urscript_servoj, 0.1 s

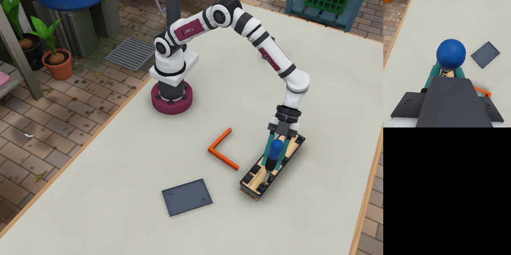R joints 8 42 81 -66 66 85, 485 -223 941, 7 -63 -77, -99 -10 -1, 29. Camera 539 -804 1764, -31 55 -78, 87 49 1
servoj([0.1475, 0.7244, 1.4184, -1.1470, 1.1517, 1.4806])
rq_move(163)

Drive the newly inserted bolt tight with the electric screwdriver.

servoj([0.1475, 0.7263, 1.4190, -1.1476, 1.1500, 1.4826])
rq_move(255)
